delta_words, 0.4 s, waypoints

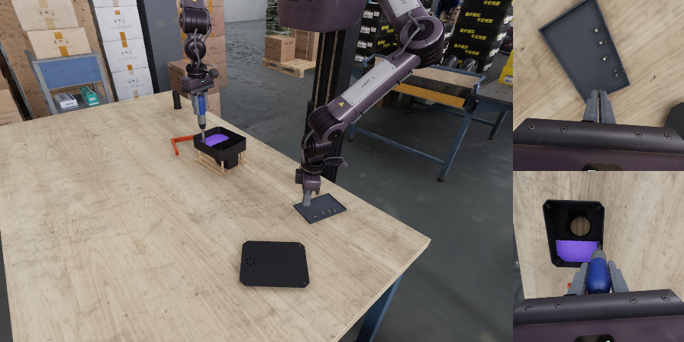R -197 396 989, 0 100 0, -59 0 -81, 30. L 165 590 713, -3 100 2, -8 2 -100, 2. Base. Camera 1394, 1 55 83, 100 -1 0

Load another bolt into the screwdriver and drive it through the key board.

R down 6 away 1 tipaway 0 close 30 L left 15 up 14 away 34 tipaway 3 cw 28 tipleft 9 open 2 B500500500
